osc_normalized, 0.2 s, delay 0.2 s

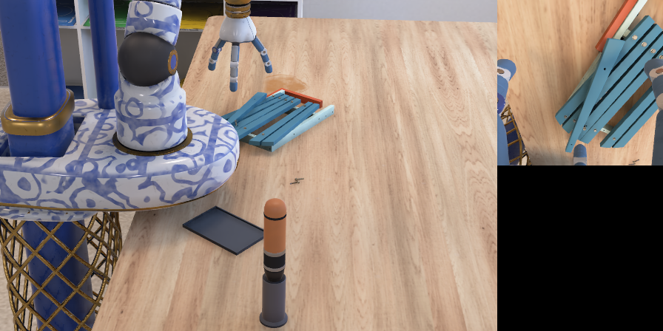R 197 423 121, 0 0 -100, 84 -54 0, 142, tips 0 -82 147, 72 41 147, -71 41 147. Base. Camera 354 -1466 903, -6 87 -48, 100 7 0

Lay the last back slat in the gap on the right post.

[-0.010, 0.057, -0.080, -0.001, 0.004, -0.150, -1.00, 0.000, 0.000, 0.000, 0.000, 0.000, 0.000, 0.000, 0.000, 0.000, 0.000, 0.000, 0.000]
